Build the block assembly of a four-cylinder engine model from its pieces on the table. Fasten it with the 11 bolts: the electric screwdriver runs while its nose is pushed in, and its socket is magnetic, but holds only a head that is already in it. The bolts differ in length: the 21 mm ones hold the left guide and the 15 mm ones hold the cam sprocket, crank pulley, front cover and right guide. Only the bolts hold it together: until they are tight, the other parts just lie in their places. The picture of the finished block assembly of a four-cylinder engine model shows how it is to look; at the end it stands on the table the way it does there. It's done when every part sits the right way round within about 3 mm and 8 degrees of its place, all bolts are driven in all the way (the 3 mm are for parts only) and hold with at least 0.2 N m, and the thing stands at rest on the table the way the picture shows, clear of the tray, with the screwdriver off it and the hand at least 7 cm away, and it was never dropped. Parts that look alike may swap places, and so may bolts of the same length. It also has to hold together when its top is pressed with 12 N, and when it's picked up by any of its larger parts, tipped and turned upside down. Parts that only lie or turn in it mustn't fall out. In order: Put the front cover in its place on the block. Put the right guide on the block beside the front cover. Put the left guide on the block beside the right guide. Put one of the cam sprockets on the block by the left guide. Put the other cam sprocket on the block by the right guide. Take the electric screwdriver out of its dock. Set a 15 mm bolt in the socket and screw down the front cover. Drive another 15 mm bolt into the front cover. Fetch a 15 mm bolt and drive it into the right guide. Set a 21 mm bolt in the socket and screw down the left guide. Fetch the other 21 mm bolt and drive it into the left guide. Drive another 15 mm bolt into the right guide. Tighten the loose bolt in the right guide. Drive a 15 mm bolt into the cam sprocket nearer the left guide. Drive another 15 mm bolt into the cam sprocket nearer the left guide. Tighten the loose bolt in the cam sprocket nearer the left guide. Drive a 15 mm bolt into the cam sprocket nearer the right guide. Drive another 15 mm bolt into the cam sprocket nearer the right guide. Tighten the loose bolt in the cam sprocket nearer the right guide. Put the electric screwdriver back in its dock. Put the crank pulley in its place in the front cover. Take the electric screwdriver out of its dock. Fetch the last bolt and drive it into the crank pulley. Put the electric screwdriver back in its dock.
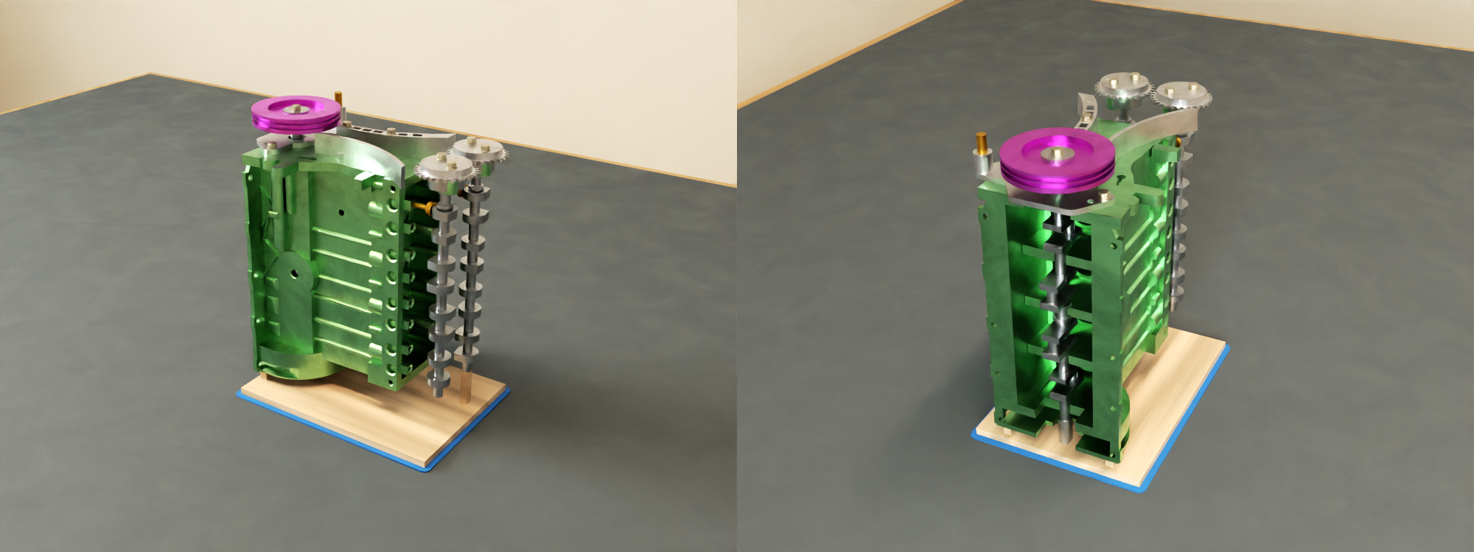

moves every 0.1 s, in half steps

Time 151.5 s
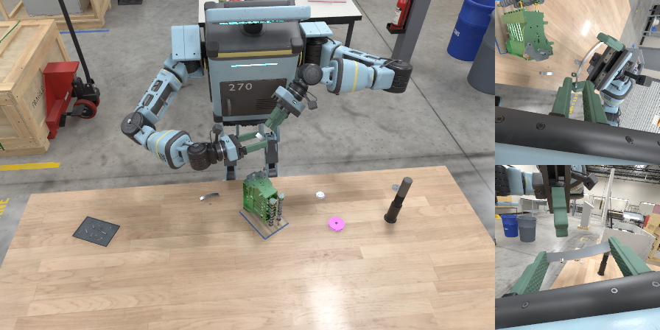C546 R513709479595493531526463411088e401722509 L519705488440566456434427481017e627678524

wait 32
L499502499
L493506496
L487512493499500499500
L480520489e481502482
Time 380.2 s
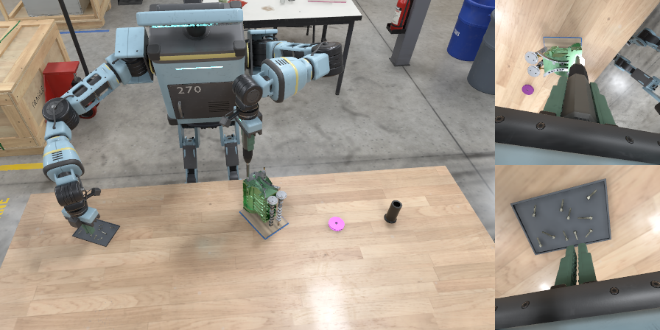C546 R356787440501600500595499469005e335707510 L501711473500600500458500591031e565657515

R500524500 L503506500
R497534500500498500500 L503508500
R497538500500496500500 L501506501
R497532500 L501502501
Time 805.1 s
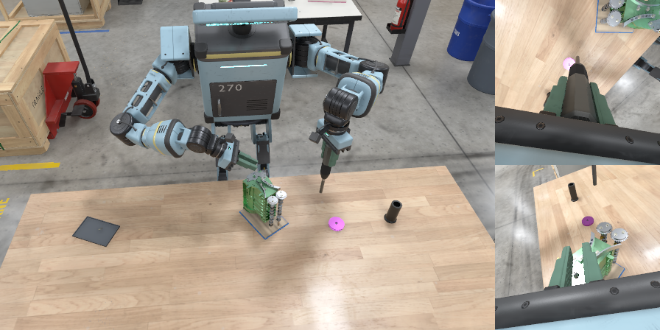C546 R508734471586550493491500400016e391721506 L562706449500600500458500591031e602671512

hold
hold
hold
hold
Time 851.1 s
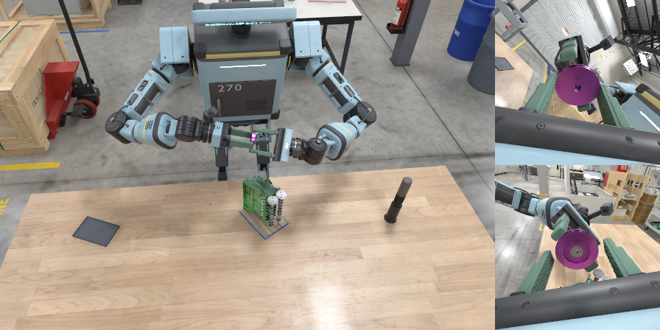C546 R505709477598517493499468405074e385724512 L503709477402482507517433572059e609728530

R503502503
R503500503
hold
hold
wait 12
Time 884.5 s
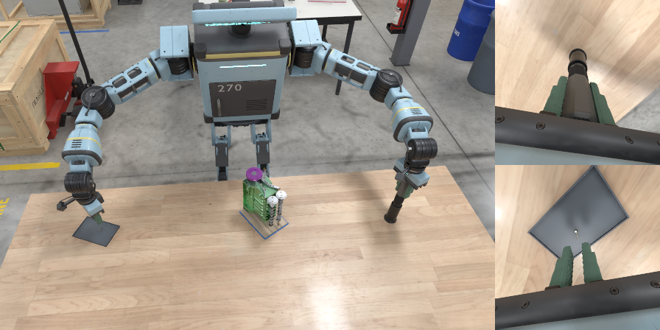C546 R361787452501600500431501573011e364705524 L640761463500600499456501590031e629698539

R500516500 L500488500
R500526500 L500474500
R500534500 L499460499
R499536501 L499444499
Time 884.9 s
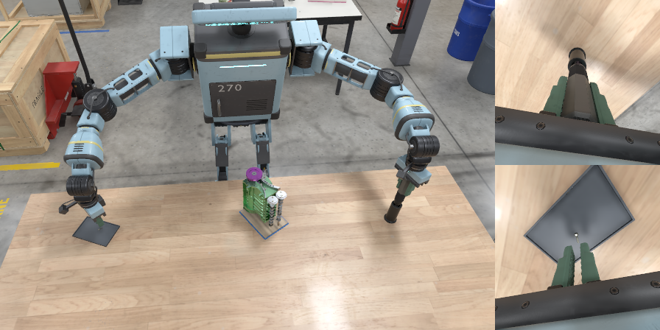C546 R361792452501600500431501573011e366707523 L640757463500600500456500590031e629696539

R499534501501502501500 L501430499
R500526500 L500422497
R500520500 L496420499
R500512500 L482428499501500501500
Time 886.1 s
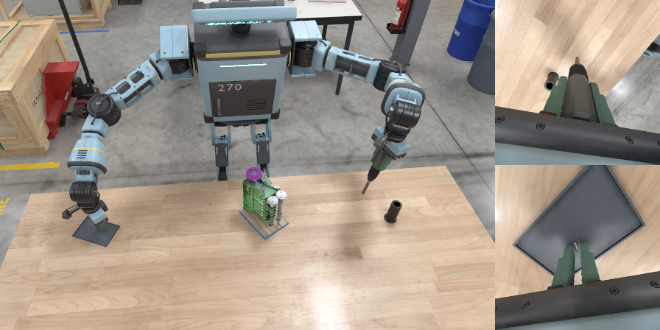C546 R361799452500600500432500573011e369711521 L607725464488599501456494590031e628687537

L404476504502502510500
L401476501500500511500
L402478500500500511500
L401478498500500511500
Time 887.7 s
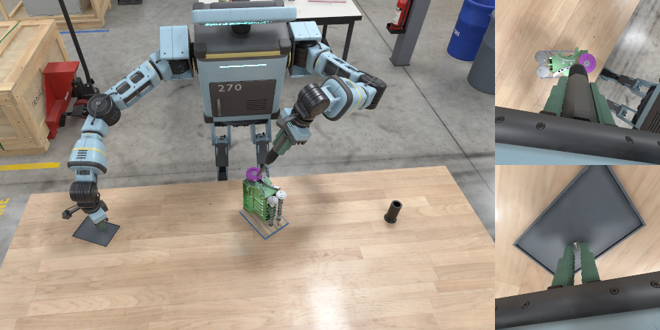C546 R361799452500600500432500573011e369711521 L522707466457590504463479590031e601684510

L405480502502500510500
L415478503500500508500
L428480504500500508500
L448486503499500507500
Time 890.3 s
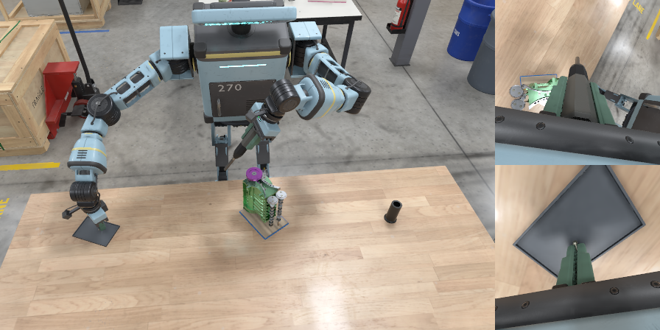C546 R361799452500600500432500573002e369711521 L499703466450587504465475590031e587683503

hold
hold
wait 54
R500496500
R500488500 L500496500
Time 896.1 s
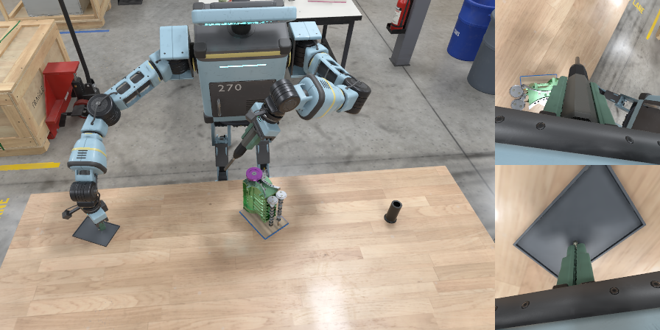C546 R361799452500600501432500573002e369711521 L499703466450587504465475590031e587683503

R506474500497494500500 L501494499
R518462501494488497500 L503492500
R540456504488480495500
R563454506484468494500
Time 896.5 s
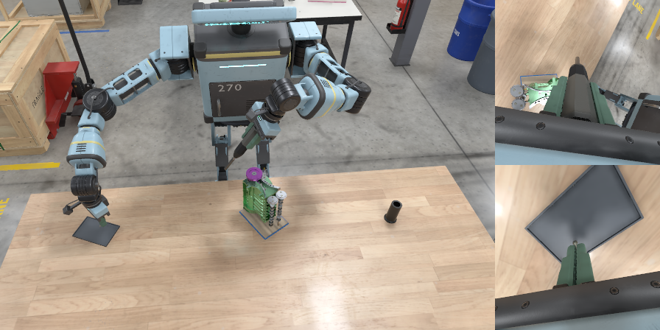C546 R365791452502600496426504567002e364706526 L500702466450586504465475590031e587683503

R580456508480458492500
R590460509477452490500
R595462509474450490500
R599462507474450490500
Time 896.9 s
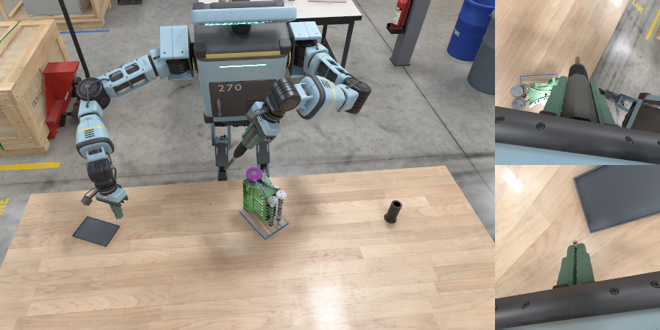C546 R383782454511597481409518536002e358702534 L500702466450586504465475590031e587683503

R599462510474448490500
R598462512474448490500e489486515
R598460512474450490500
R599460510474448490500
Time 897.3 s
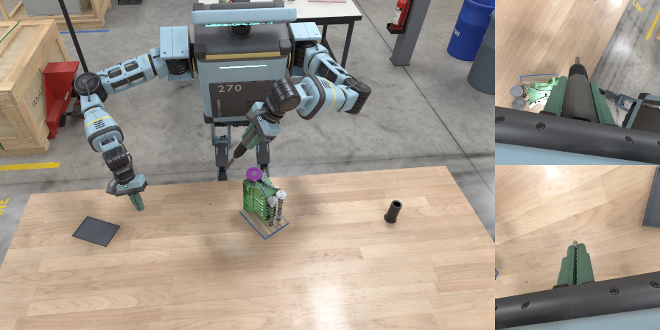C546 R405774457528591470404527495002e356699538 L500702466450587504465475590031e587683503

R597458513474448490500
R596462518474450490500
R597462519474450490500
R600462519474448490500
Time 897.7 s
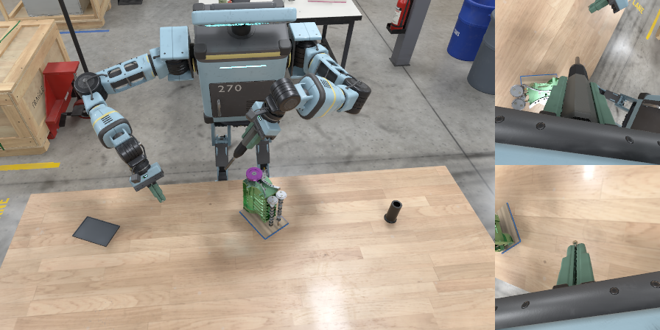C546 R426765460546582467416529454002e356700538 L499702466450587504465475590031e587683503

R600460516474448490500
R597460516476450491500e516506471
R597456516476450491500
R596454518474448490500 L500498500
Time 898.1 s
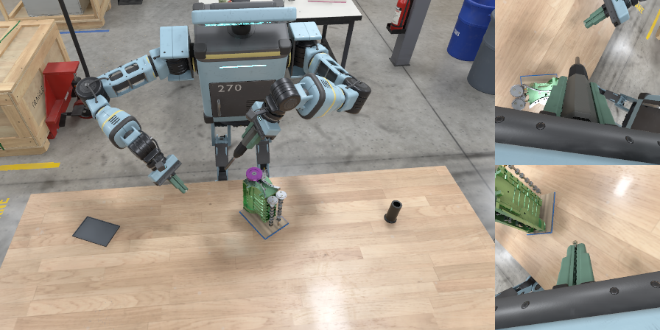C546 R447756463563573473442522422002e359701532 L499701466450587504465475590031e587683503

R597458519474448490500
R594458519474450490500
R587458518476454491500
R578460515480460492500
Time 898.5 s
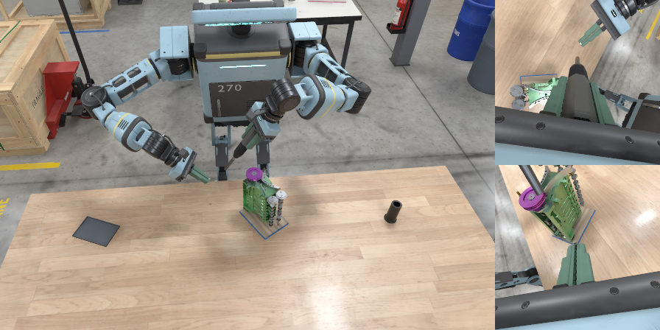C546 R467747467576563486476507403002e365706523 L499702466450587504465475590031e587683503

R558466510486472495500
R541470505491484498500
R524478500496492499500
R513486498
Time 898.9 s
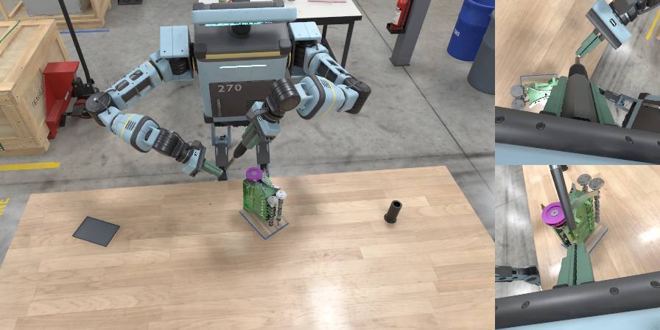C546 R477741469579561493491500400002e371707517 L499702466450587504465475590031e587683503

R504494498
hold
hold
hold
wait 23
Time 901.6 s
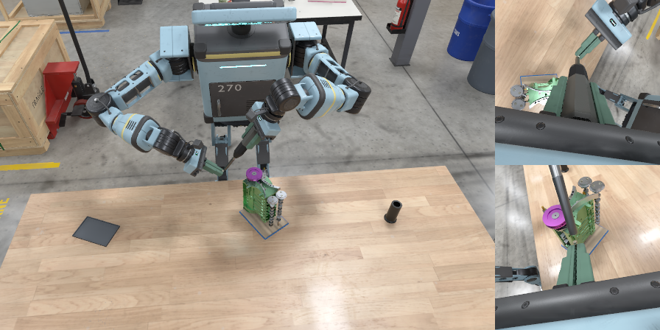C546 R478740469579561493491500400002e371707517 L499702466450587504465475590031e587683503

R500498500e500492497
R504492498
R510488498
R510486498
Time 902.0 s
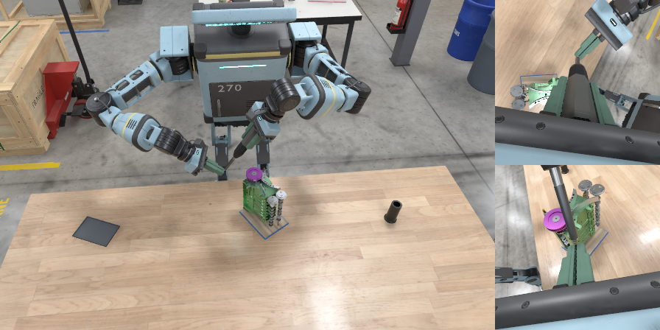C546 R479738468579561493491500400002e371705515 L499702466450587504465475590031e587683503

R507488498
R500492500
R496496502
R499498499
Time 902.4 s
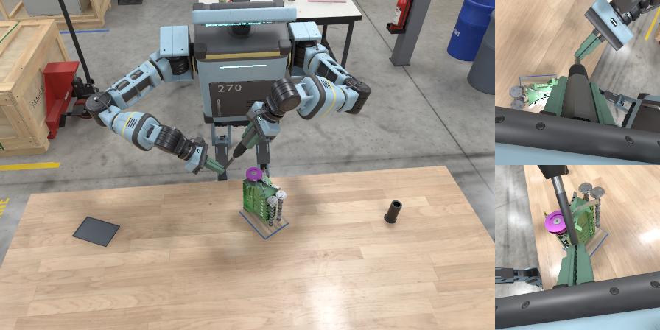C546 R479737468579561493491500400002e372705515 L499702466449586505465475590031e587683503

R504502496
R504500501
R499498507
R496496504
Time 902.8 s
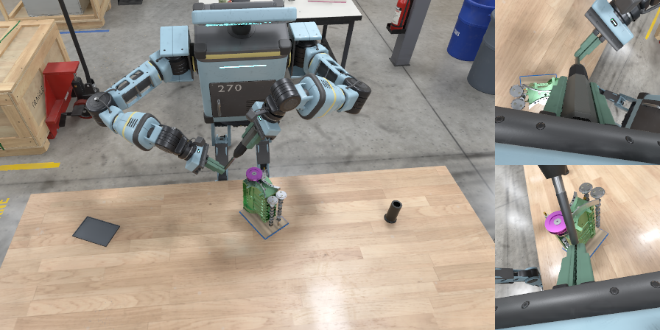C546 R479737469579561493491500400002e372705515 L499702466450586505465474590031e587683503

R496498496
R501498496
R506498500
R507492501
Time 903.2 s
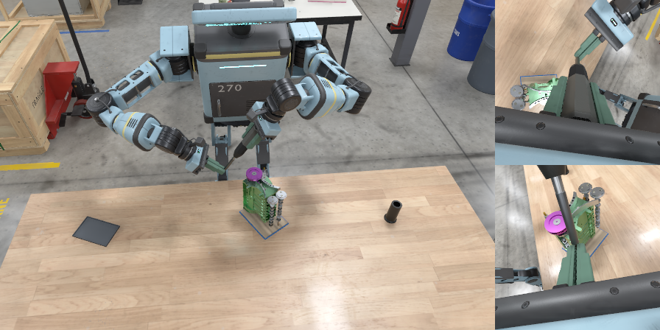C546 R480737468579561493491500400002e372705515 L500702466450586504465475590031e588683503

R507488501
R507488501
R506490500498500496500
R508488500499500483500
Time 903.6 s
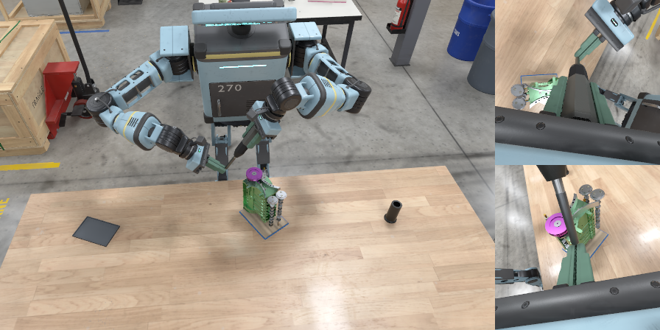C546 R480736468579561493491500400002e372705514 L500701466450586504465475590031e587682503

R508488500497500470500
R506490500498500476500
R504492498498500487500
R503498500
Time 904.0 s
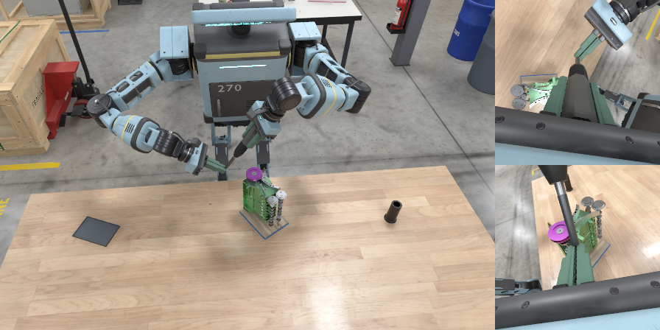C546 R481735468586550492491501400002e371709517 L500701466450586504464475590031e587682503

R499504501
R497502503
R499500501
hold
hold
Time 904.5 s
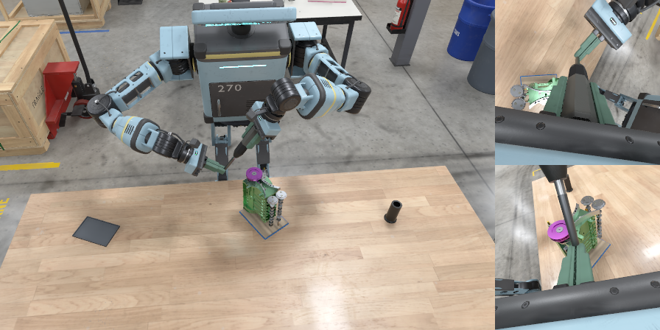C546 R480736468587549492491501400001e371709518 L500701466450586504465475590031e587683503

hold
hold
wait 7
R500498500500500500514
hold
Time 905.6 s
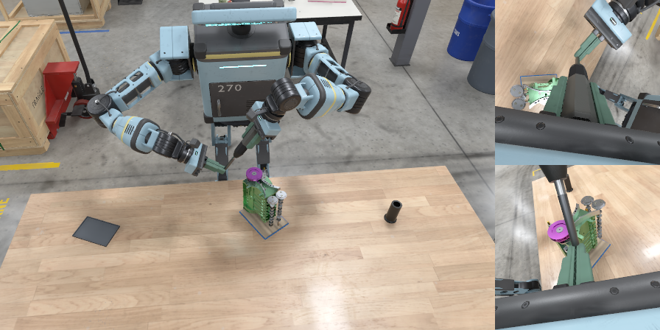C546 R480736468587549492491501400001e371709518 L500701466450586504465475590031e587683503

hold
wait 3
R500502500
hold
hold
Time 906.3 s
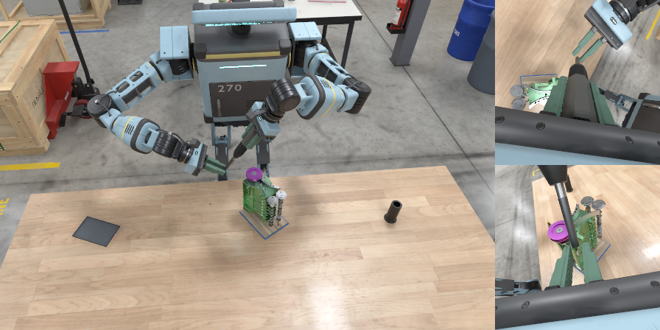C546 R480736468587549492491501400015e371709518 L499702466450587504465475590031e587683503

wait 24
L501498501500500500500
R494496500 L505496507500500492500
R489494503500500500540 L510492515498500479500
R489492509500502500540 L518488525496500463500
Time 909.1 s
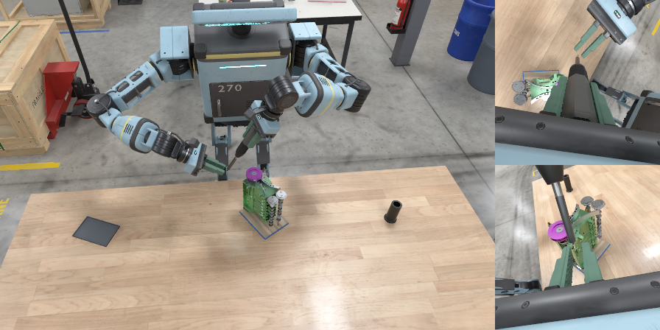C546 R479735468587549492491501400022e370709519 L501701468457590504463478590031e586680503

R494492516500506503540 L524486533495500452500
R512494525500510506534 L526492537495500449500
R533500536500514508500 L521500533495500455500e469440504
R546504542502518510500 L516512523496500469500e480454506
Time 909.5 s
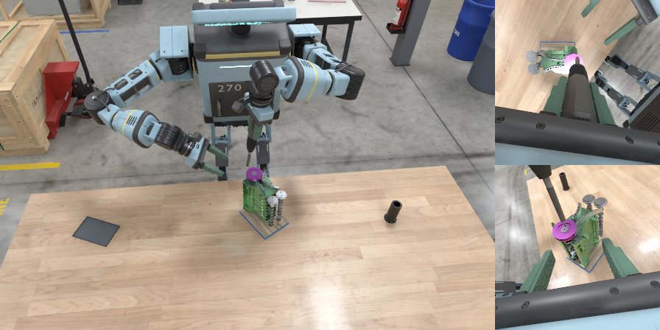C546 R482735473584553487484500401070e369706519 L505701475491600500458496591031e579668503

R547502543500518508500 L509518514499500483500
R538504532502512507500 L503520506501500493500e497494500
R525504517502508504500 L500516500
R512500508
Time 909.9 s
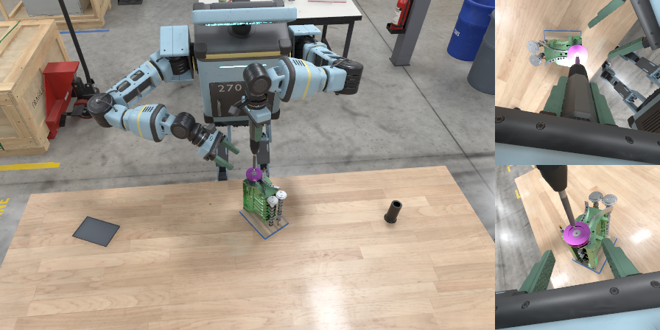C546 R490736480579557479474500403070e373707515 L507705477499600500458499591031e578665503

hold
L499496501
hold
hold
hold
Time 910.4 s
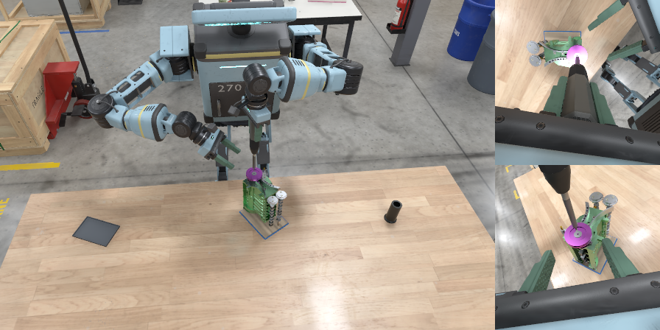C546 R490736481579557479474500403070e373707514 L506705477499600500458499591031e578665503

L500498500
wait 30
L500500500
L500502500
L503506500
L503510500
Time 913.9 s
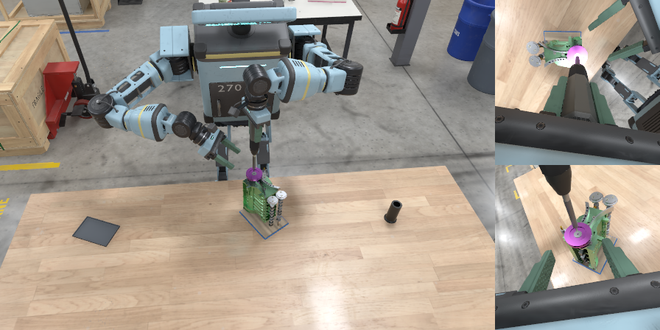C546 R490736481579557479474500403070e373707514 L507706476499600500458500591031e579665503

L503512500
L501510501
L500506500
L499502501
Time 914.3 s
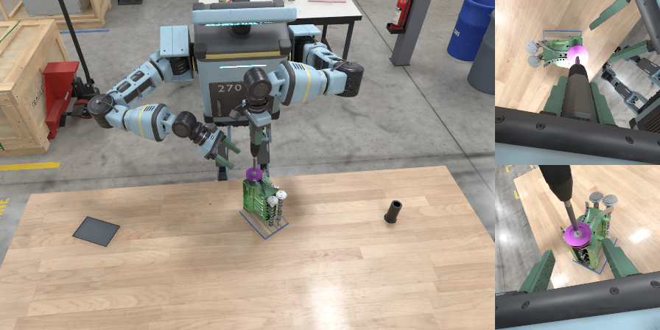C546 R490736481579557479474500403070e373707514 L507708476499600500458499591031e579667503

L499500501
hold
hold
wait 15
L499498499
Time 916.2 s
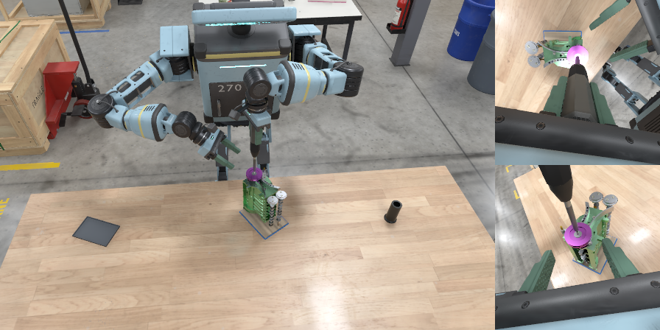C546 R490736481579557479474500403070e373707514 L507708477499600500458500591031e579667503

L499496499
L499494501
L499492501
hold
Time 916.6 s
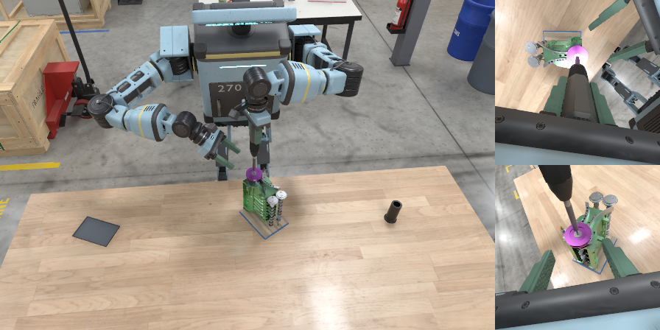C546 R490735481579557479474500403070e373707514 L507707477499600500458499591031e579667503

L500500500
hold
L501504501
L501502501
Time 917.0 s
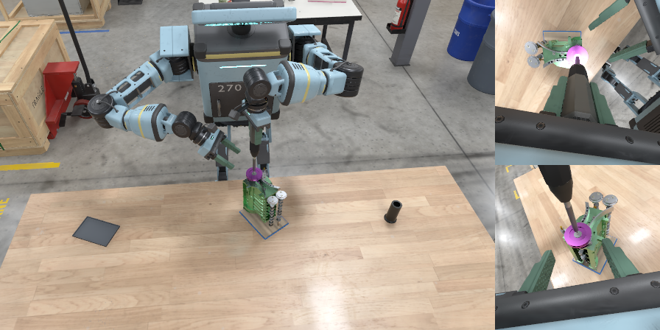C546 R490735481579557479474500403070e373707514 L507708477499600500458500591031e579667503

hold
L500498500
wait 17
L500500500
L500504500
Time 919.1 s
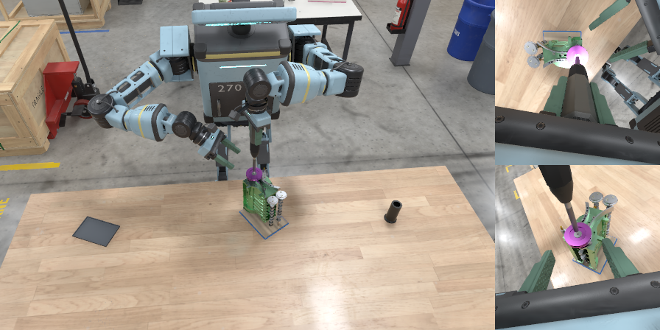C546 R490736481579557479474500403070e373707514 L507709477499600500458500591031e579667503

L500508500
L501508499
L501508499
L500508500
